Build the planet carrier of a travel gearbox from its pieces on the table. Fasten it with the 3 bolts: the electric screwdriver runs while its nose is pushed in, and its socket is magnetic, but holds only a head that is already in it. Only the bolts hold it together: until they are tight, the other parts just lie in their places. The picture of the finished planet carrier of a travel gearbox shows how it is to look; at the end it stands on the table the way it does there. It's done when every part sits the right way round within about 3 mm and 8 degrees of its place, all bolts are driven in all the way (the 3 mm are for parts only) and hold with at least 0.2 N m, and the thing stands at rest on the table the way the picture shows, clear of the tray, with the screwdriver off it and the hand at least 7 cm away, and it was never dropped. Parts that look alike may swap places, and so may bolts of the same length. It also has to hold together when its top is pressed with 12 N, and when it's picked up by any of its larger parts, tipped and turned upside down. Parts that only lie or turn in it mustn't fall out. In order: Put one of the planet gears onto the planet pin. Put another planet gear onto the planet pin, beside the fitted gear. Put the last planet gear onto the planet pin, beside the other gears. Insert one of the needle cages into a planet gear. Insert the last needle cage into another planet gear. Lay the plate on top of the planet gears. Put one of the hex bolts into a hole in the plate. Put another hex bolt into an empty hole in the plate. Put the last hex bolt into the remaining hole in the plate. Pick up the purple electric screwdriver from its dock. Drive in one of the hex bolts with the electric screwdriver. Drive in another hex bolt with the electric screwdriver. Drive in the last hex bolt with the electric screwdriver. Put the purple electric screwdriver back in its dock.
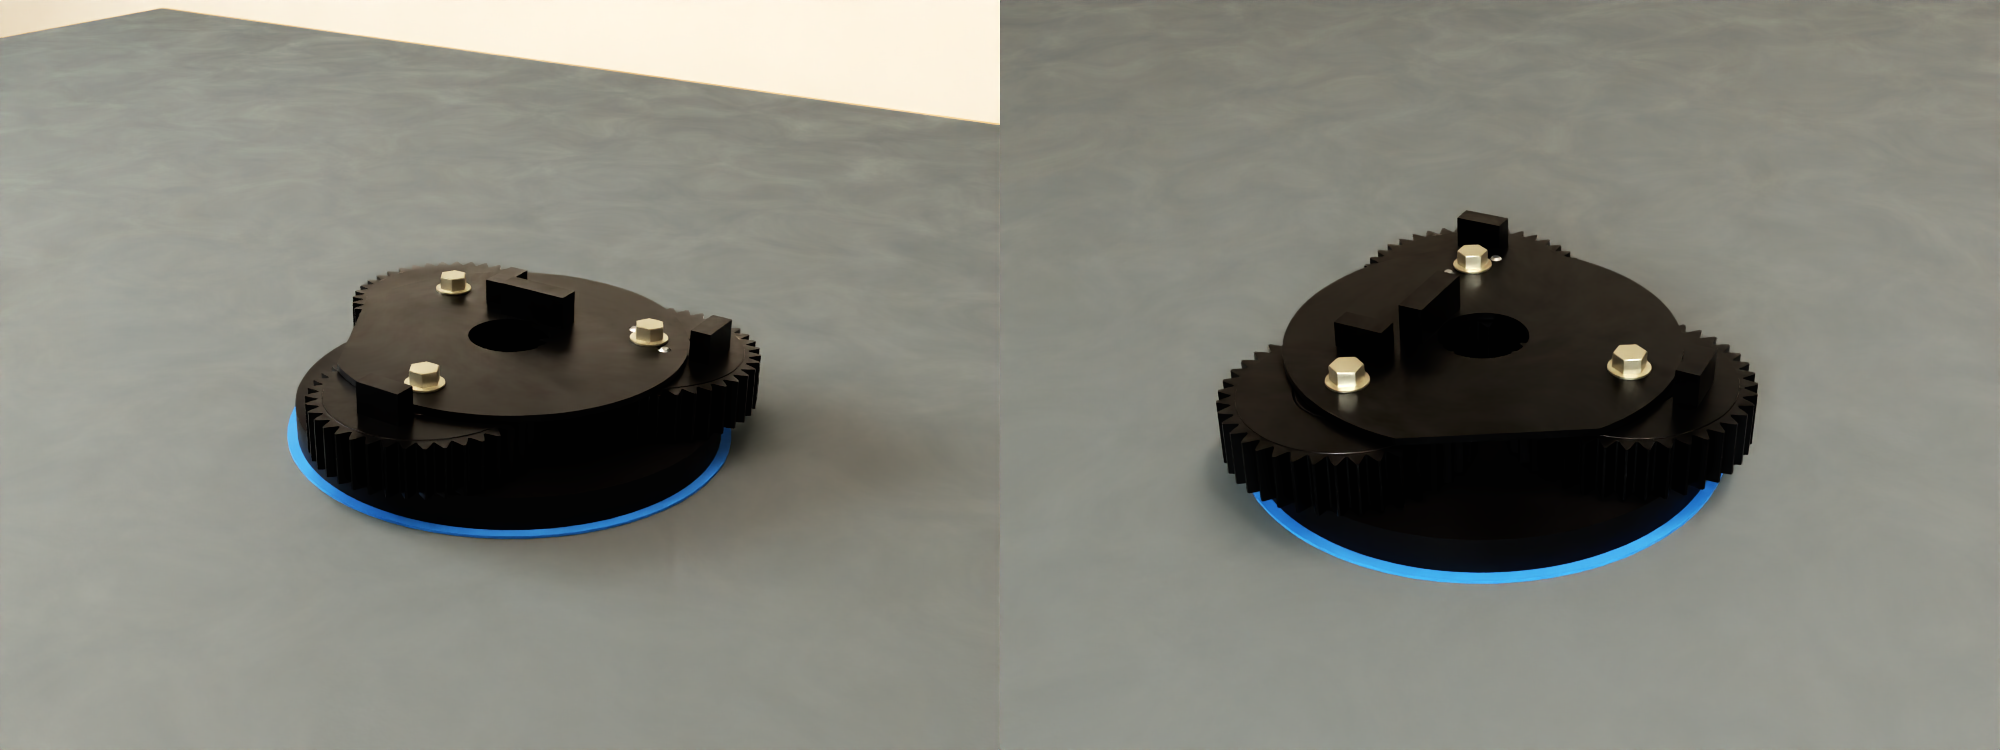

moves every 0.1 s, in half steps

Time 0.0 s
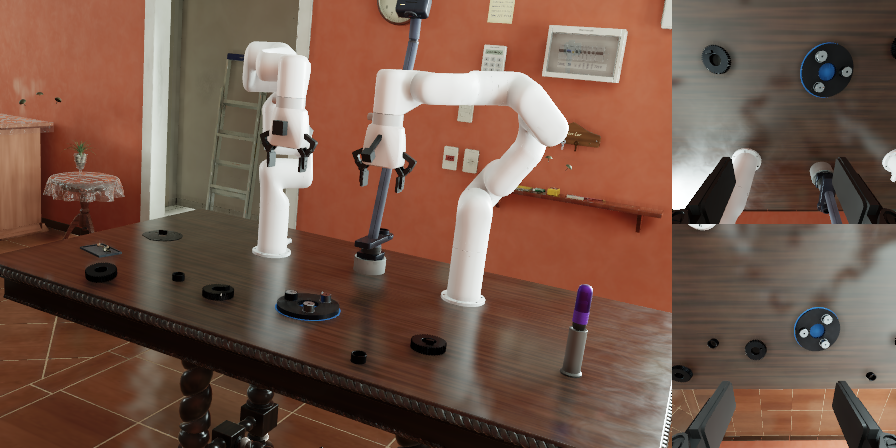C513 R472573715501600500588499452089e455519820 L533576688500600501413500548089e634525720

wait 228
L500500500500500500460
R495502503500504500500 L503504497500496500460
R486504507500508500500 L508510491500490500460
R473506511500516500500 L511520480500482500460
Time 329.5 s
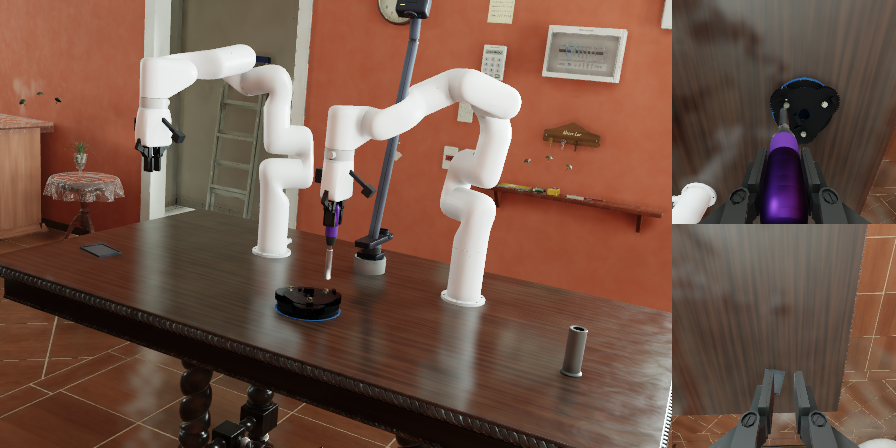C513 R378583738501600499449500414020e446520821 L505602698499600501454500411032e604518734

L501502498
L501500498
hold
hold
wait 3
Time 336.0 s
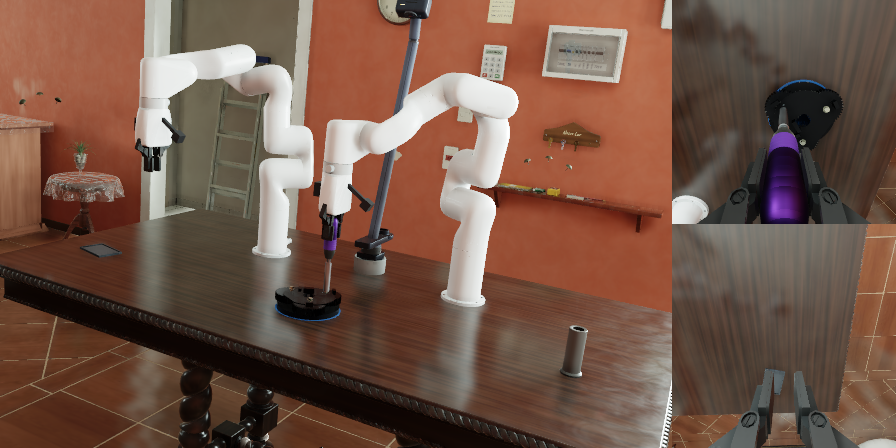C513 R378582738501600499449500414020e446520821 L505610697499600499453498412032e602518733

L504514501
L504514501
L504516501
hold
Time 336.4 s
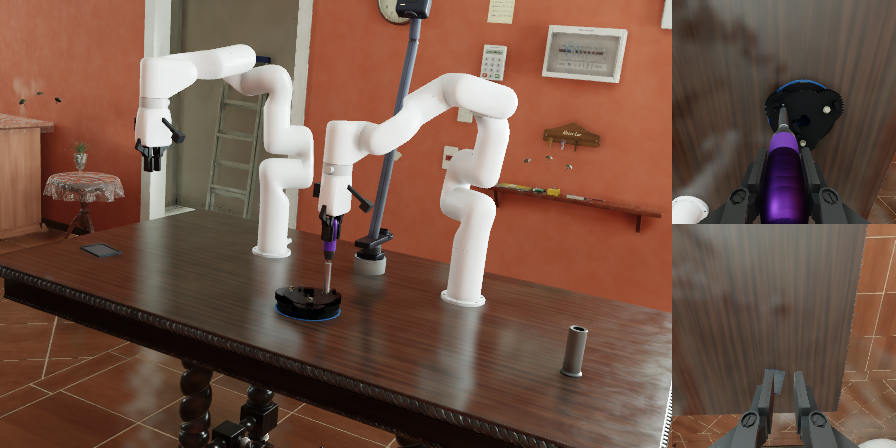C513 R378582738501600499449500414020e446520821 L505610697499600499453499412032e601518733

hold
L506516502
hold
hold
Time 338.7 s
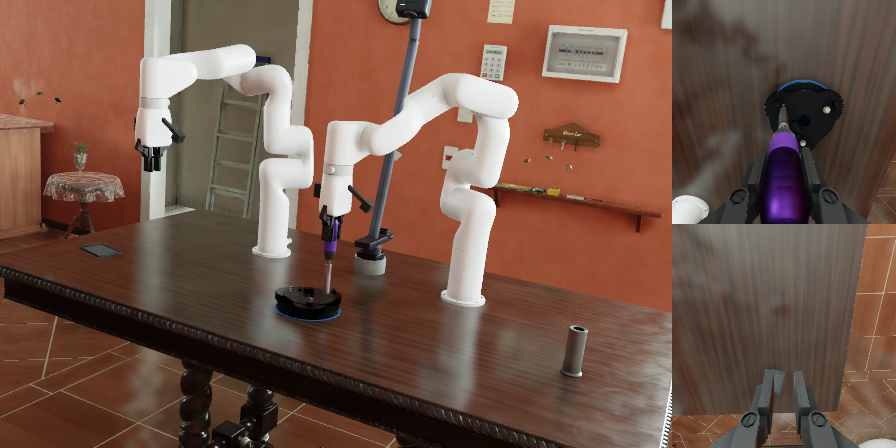C513 R378583738501600499449500414020e446520821 L505610697498600499453499412032e602518733

L500460500
L491454498
L474466497
L457482496
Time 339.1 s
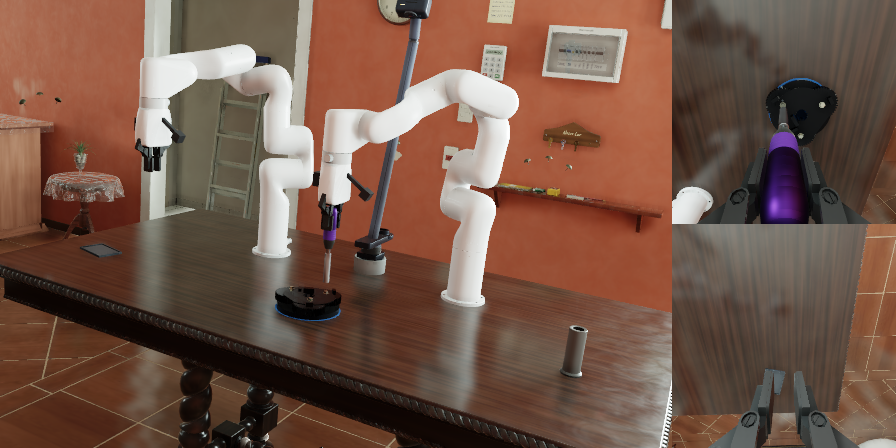C513 R378582738501600499449500414020e446520821 L503603696499600500453500412032e601518733

L437492495
L427496494
L433502496
L441500496
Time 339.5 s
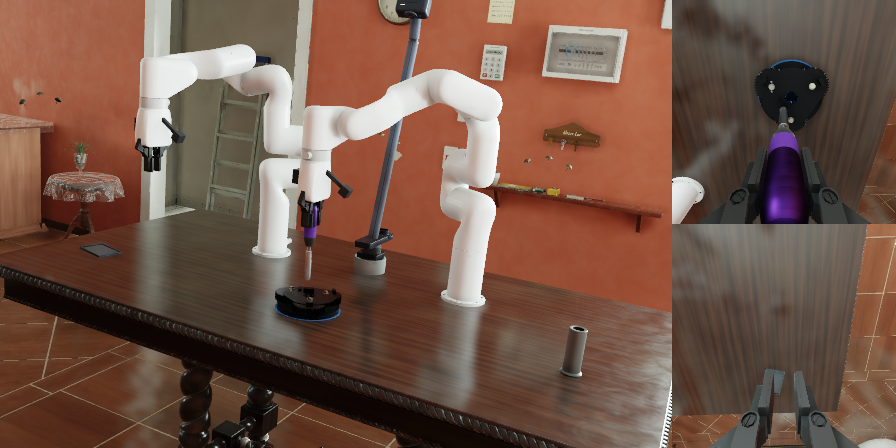C513 R378582738501600499449500414020e446520821 L491602696500600500453500412032e589520727

L457498496
L473498498
L484500500
L492496501
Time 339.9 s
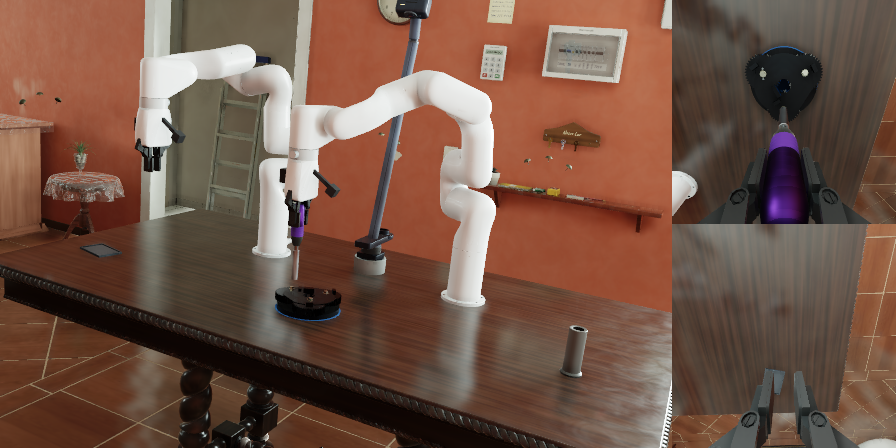C513 R378582738501600499449500414020e446520821 L482602695500600500453500412032e584521725

hold
hold
L500498500
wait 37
L500500500
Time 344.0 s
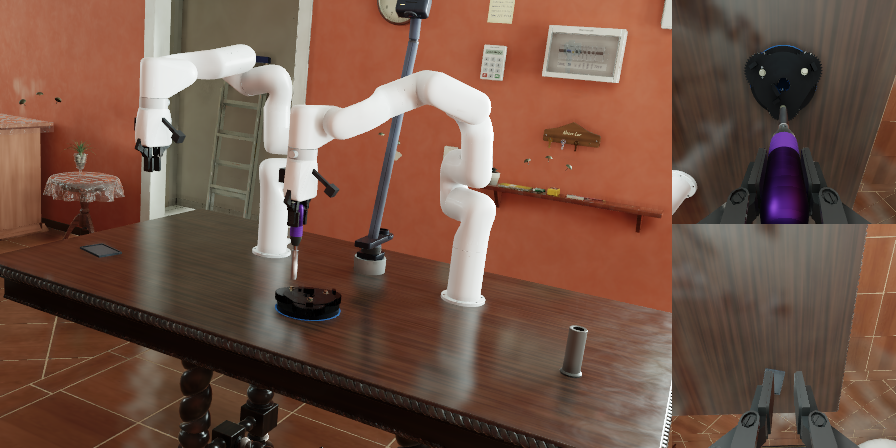C513 R378583738501600499449500414020e446520821 L482602695500600500453500412032e584521725

L499504502499500502500
L499510504
L499510504500500503500
L500510503
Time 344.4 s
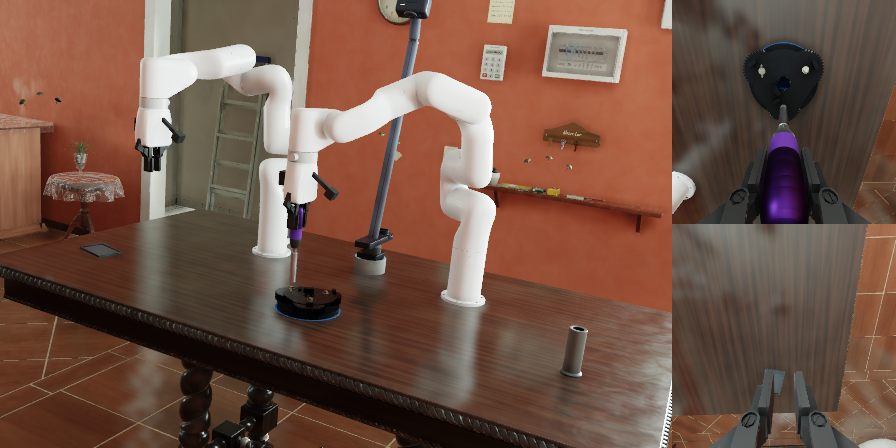C513 R378583738501600499449500414020e446520821 L482604696499600500453499412032e584521725

L500510500
L500512500
L500514500
L500514500
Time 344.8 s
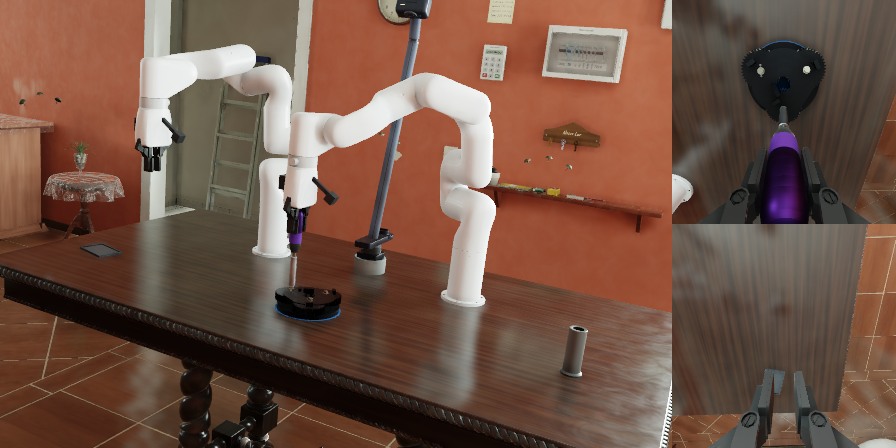C513 R378583738501600499449500414020e446520821 L482608696498600500453499412032e584521725

L500512500
L500510500
L503514503
L502516504
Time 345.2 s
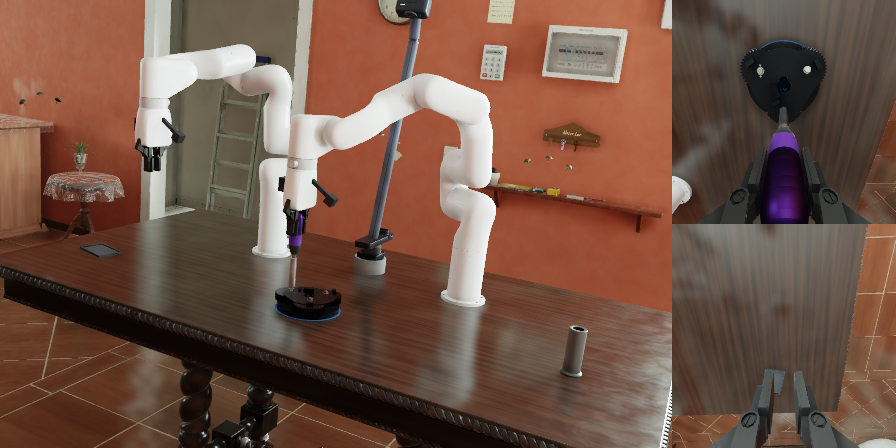C513 R378582738501600499449500414020e446520821 L482608696499600500453499412032e583522724

L500514503499500502500
L502514501
L500508500
L501512498
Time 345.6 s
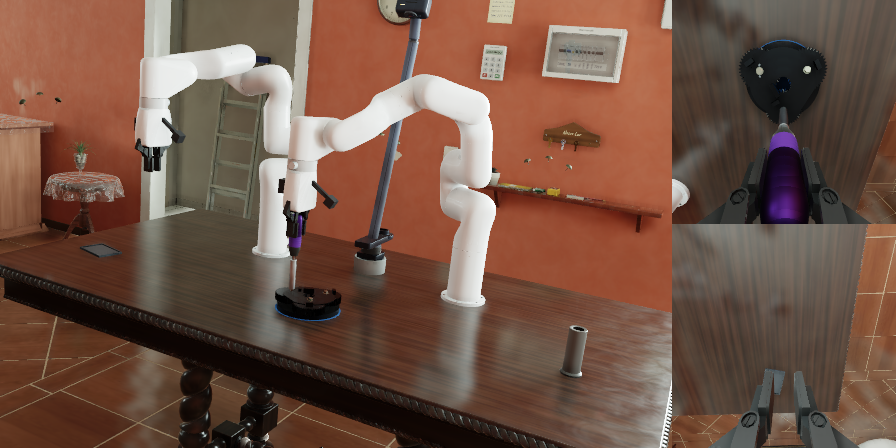C513 R378582738501600499449500414020e446520821 L482610696498600499453498412032e583522724

L504512498
L504514498
L506514499
L504514501
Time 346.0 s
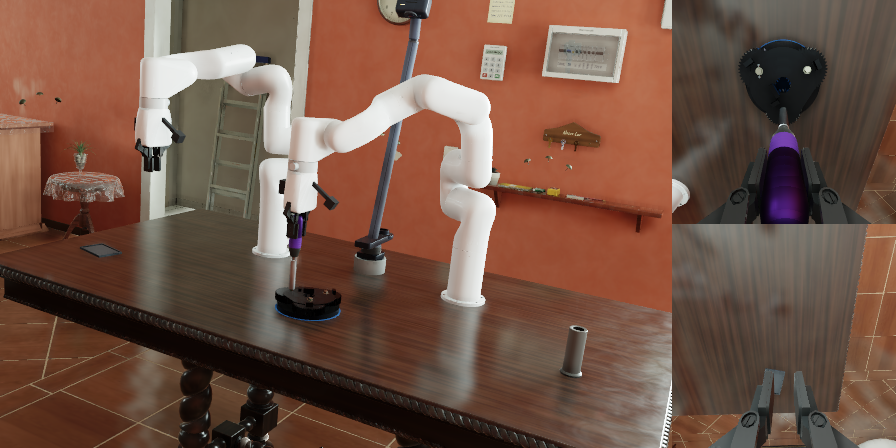C513 R378582738501600499449500414020e446520821 L482610696498600499453498412032e583522724

L503514503
L502514504
L502516501
hold
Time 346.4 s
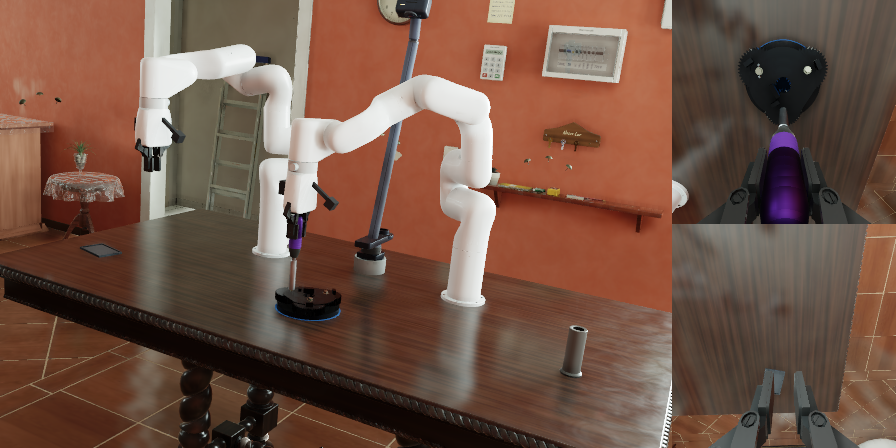C513 R378582738501600499449500414020e446520821 L482611696498600499454498411032e583522724

L503514497
hold
L503516500
L503516500
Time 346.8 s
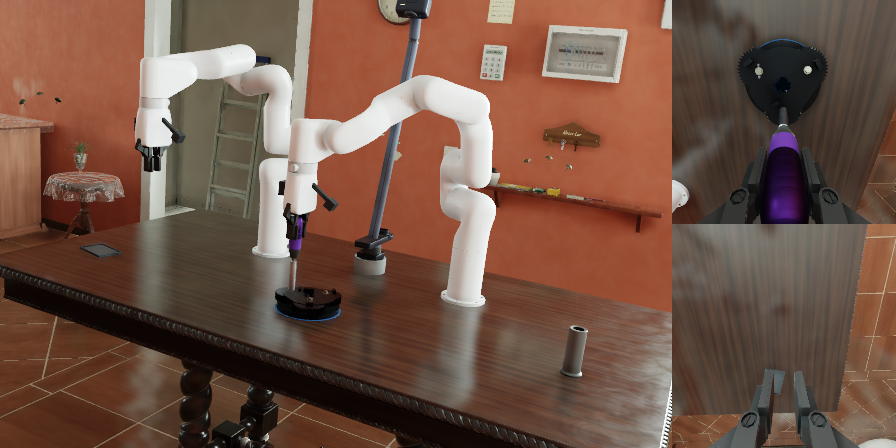C513 R378582738501600499449500414020e446520821 L482611696498600499453499412032e583522724

hold
hold
L503516500
hold
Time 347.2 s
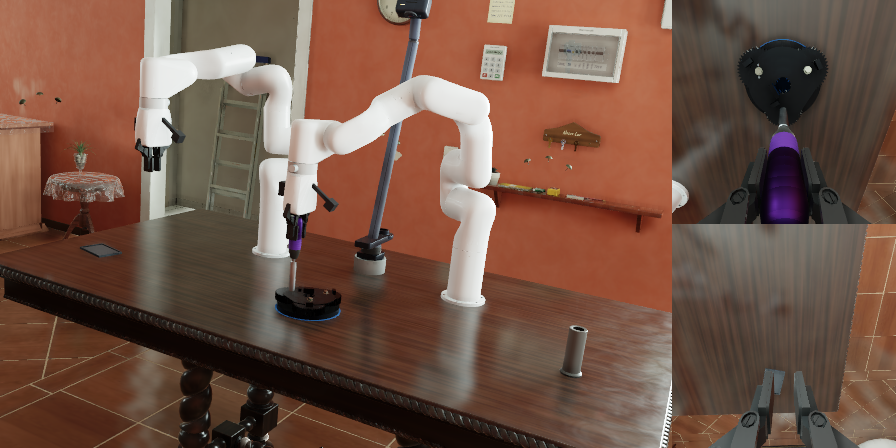C513 R378582738501600499449500414020e446520821 L482611696498600499453499412032e583522724

L503516500
hold
L503516500
hold
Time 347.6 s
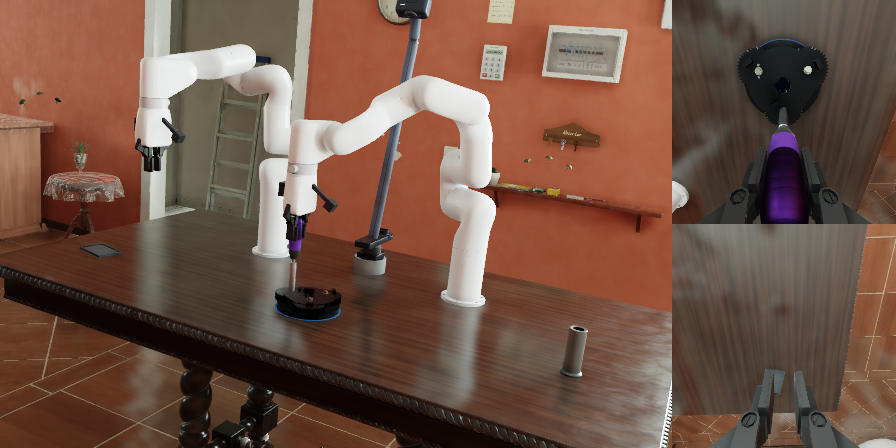C513 R378582738501600499449500414020e446520821 L482612696498600500453499412032e583522724

L503516500
hold
hold
hold
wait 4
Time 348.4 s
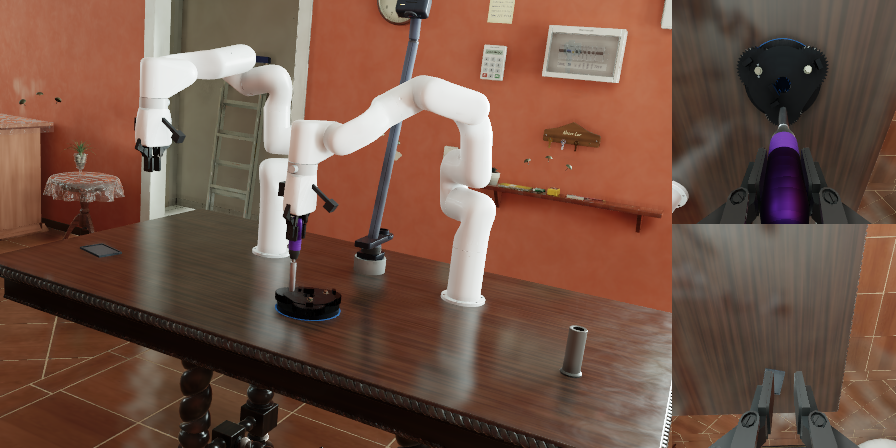C513 R378582738501600499449500414020e446520821 L482612696498600500453498412033e583522724

Le501502486
hold
L504512498
L504504498
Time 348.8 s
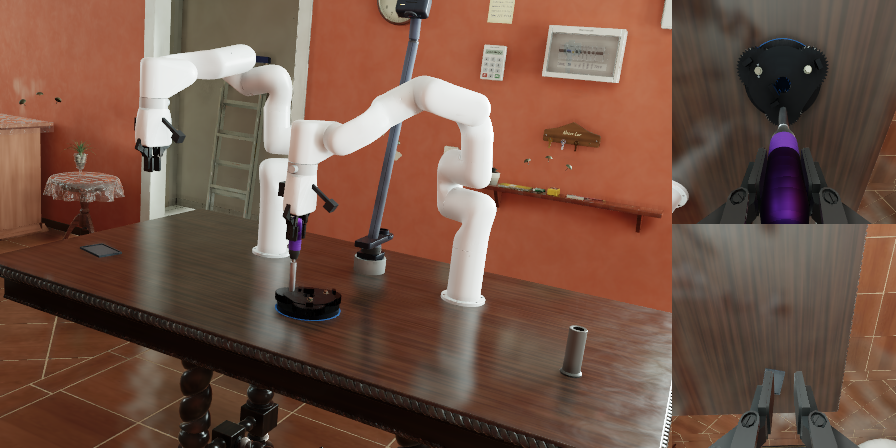C513 R378582738501600499449500414020e446520821 L482612696498600500453499412033e583522723

L504492498
L503482497
L503472497
L503454497
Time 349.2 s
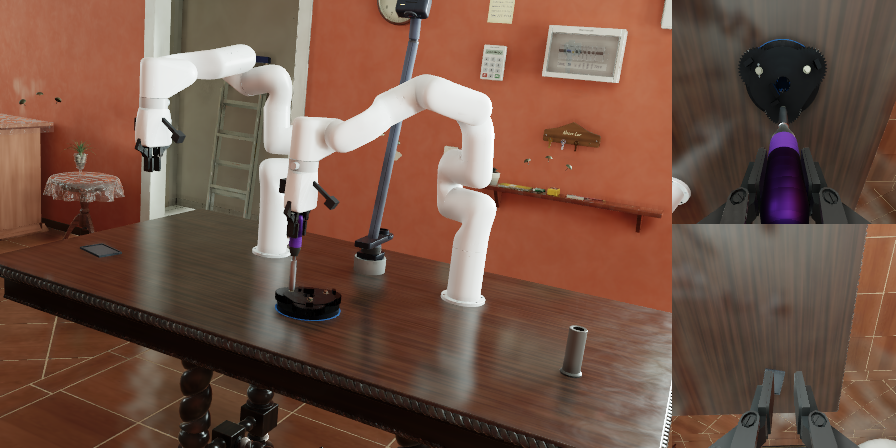C513 R378583738501600499449500414020e446520821 L482608695498600500453499412033e584521723

L506454489
L515466479
L525482464
L534490450
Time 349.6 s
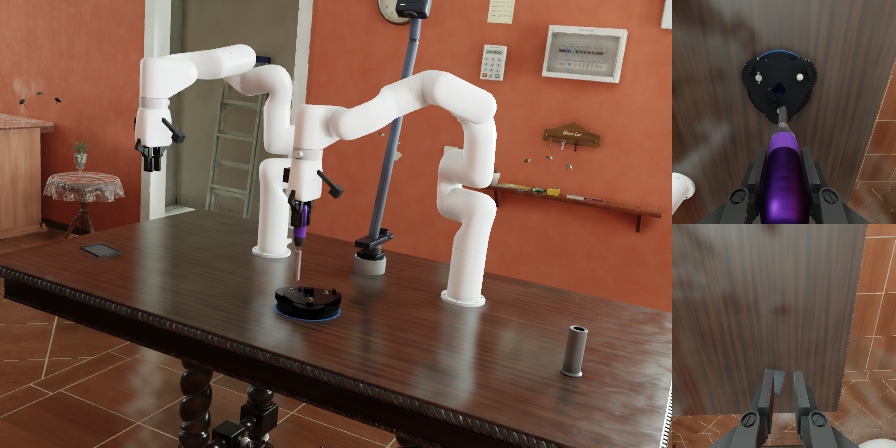C513 R378583738501600499449500414020e446520821 L485601691498600499453498412033e587521724

L539496444
L536500444
L528500456
L521498468
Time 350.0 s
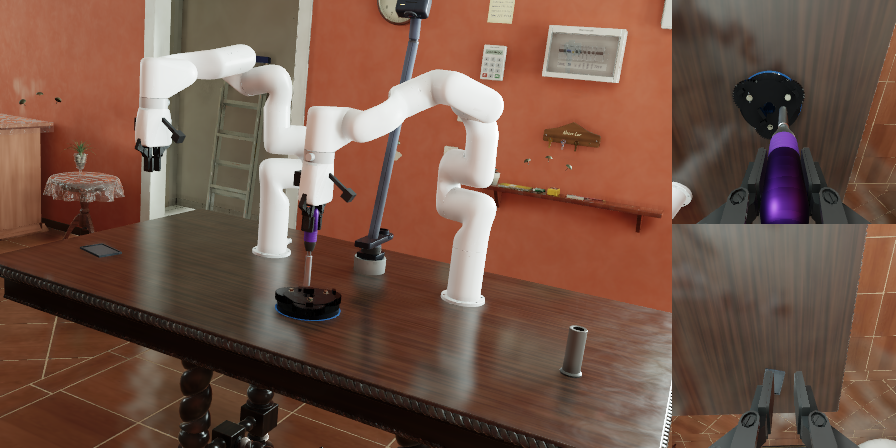C513 R378583738501600499449500414020e446520821 L492601680498600499453498412033e590520724

L515498476
L507500485
hold
L501500498
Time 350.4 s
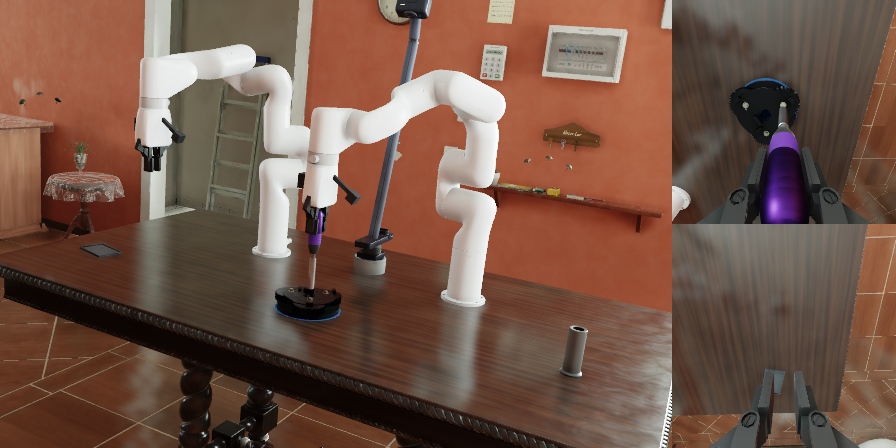C513 R378583738501600499449500414020e446520821 L494602676498600499453498412033e590520724

hold
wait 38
L500502500
L498510499
L500514500
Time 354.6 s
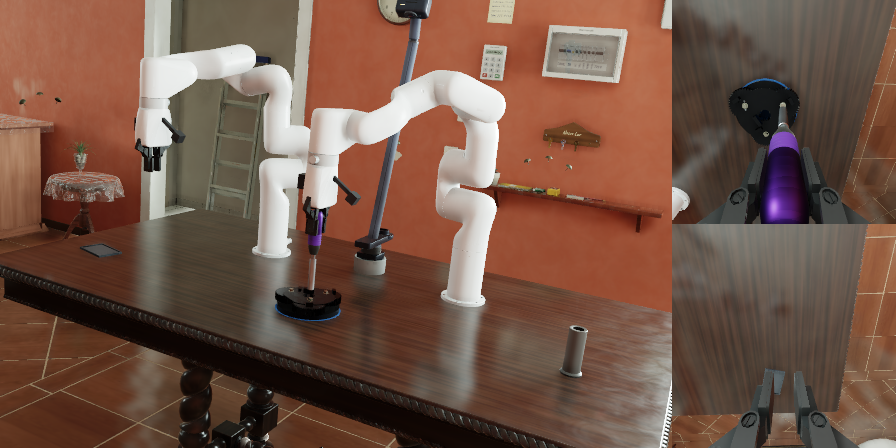C513 R378583738501600499449500414020e446520821 L494602676498600499453498412033e590520724

L501514498502500501500
L500512497
L501514498
L500514500
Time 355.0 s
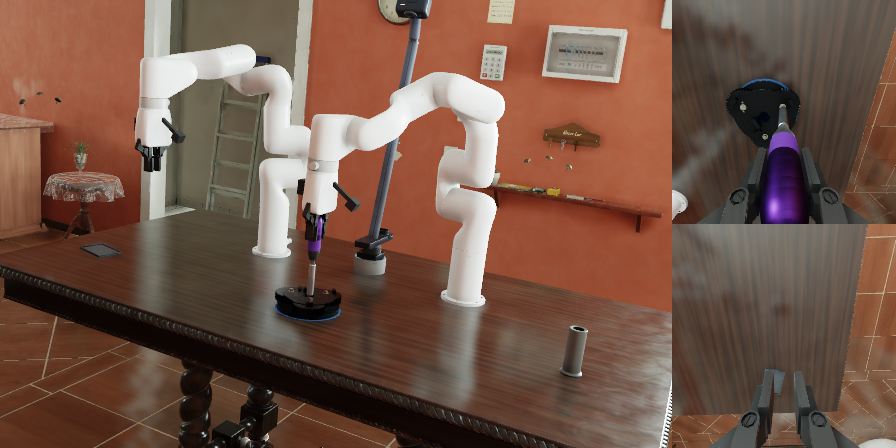C513 R378583738501600499449500414020e446520821 L495606676497600500453499411033e589520723

L499510502
L500512500
L502514501
L502512501
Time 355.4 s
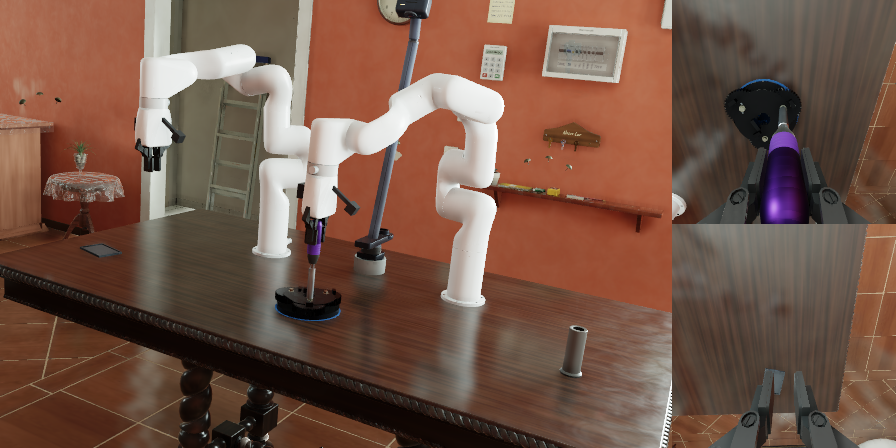C513 R378582738501600499449500414020e446520821 L494608676498600500453499412033e589520723

L503516503
L500514503
hold
L500514500
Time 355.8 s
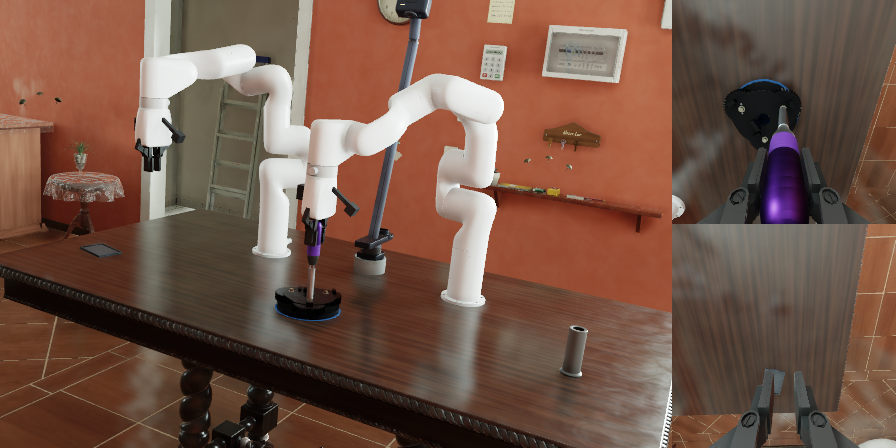C513 R378582738501600499449500414020e446520821 L494609676498600500453499412033e589520723

L501514498
L504516498
hold
L506516499
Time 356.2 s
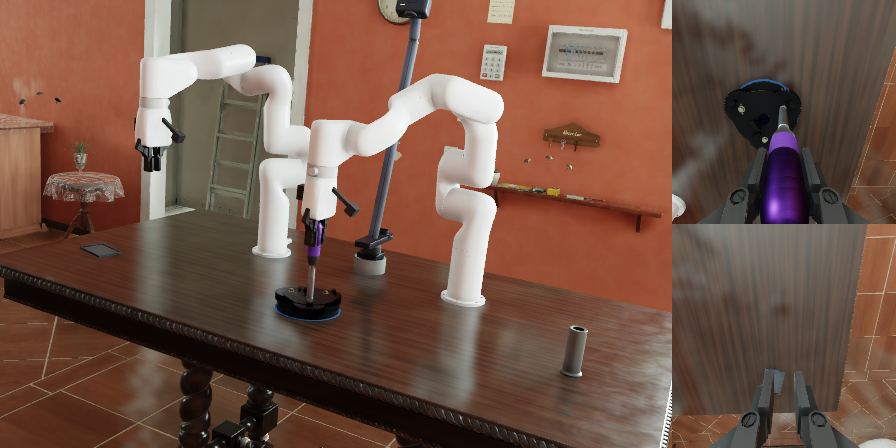C513 R378582738501600499449500414020e446520821 L494609676498600500453499412033e589520723

L506516502
hold
L503516503
hold
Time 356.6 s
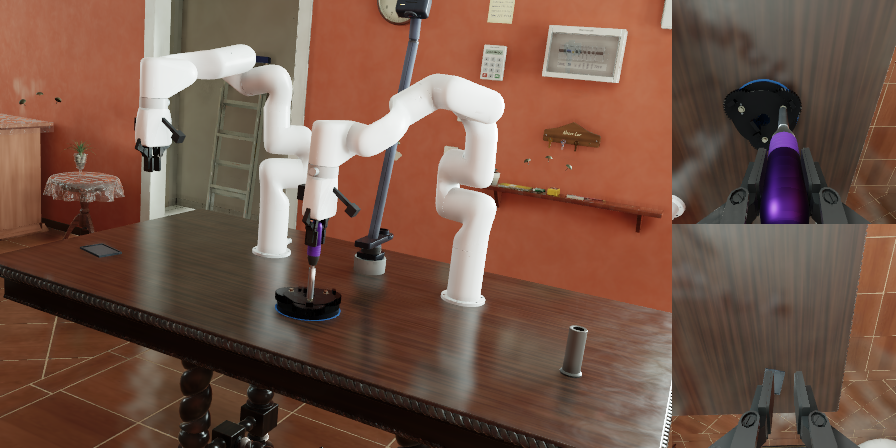C513 R378582738501600499449500414020e446520821 L495609676497600500453499412033e589520723

L502518501
L502518501
hold
L502516501500500500500
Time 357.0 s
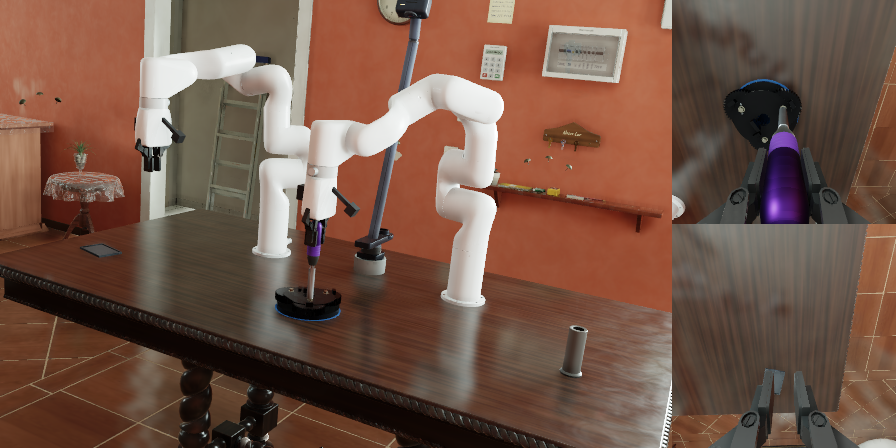C513 R378582738501600499449500414020e446520821 L494609676498600500453499412033e589520723

hold
hold
L502518501
hold
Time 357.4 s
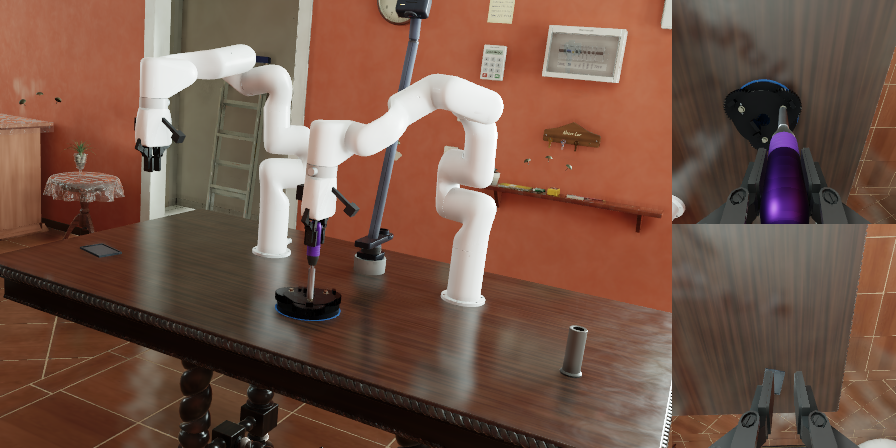C513 R378582738501600499449500414020e446520821 L494609676498600500453499412033e588521722

hold
hold
L503516503
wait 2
L502518501
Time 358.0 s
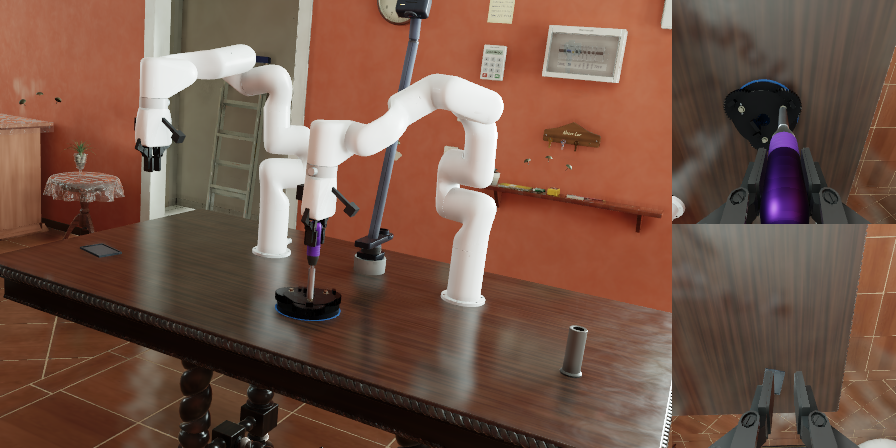C513 R378582738501600499449500414020e446520821 L494609676498600500453499412033e588520722

hold
hold
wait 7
L503514503
L504506501
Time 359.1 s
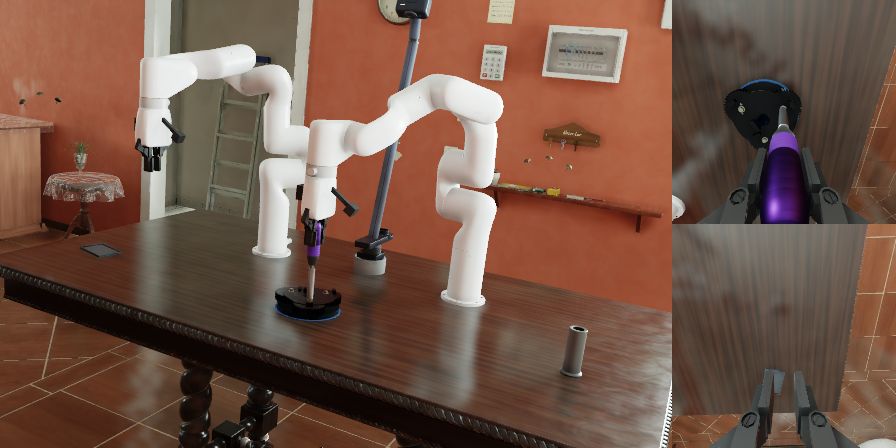C513 R378582738501600499449500414020e446520821 L494609676498600500453499412033e588521722

L504494501
L504484501
L502476501
L498466499
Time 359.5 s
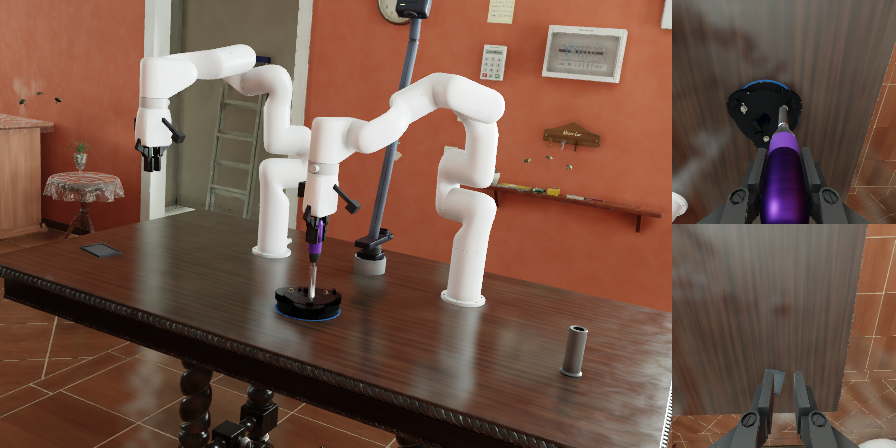C513 R378583738501600499449500414020e446520821 L495607676498600500453499412033e589520723

L498468499
L498482499
L498490499
hold
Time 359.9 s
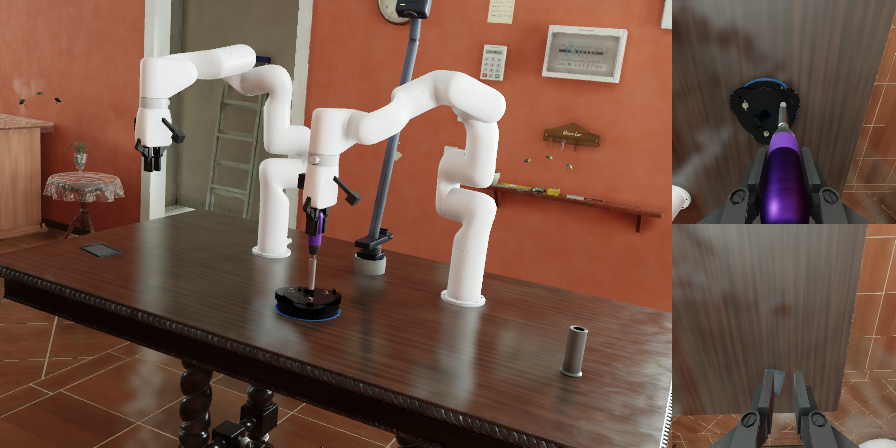C513 R378583738501600499449500414020e446520821 L494602676498600500453499412033e590520724

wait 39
L500502500
L500508500
L500514500
L499514502
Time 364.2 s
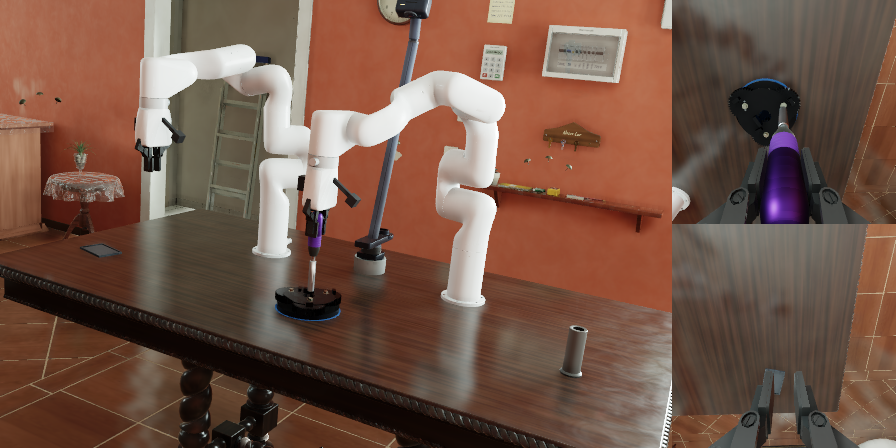C513 R378583738501600499449500414020e446520821 L494604676498600500453499412033e590520724

L499512502499500502500
L502512501
L500512500
L500512500
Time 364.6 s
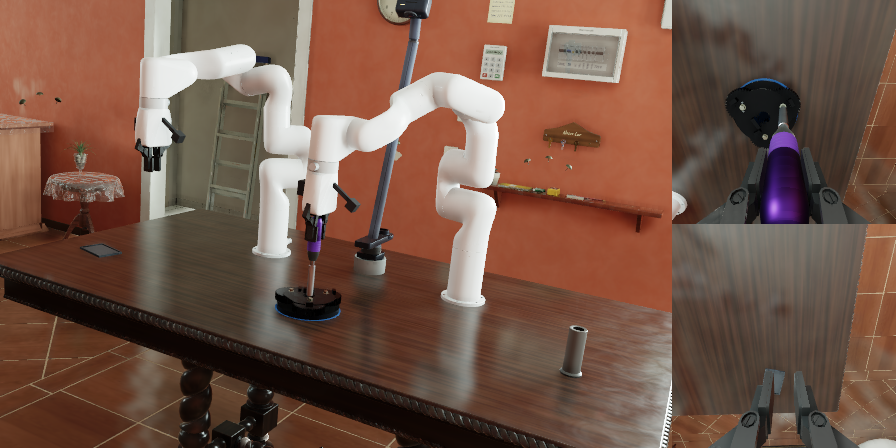C513 R378583738501600499449500414020e446520821 L494606676497600499453498412033e589520723

L500514500
L500512500
L502512501
L502514504
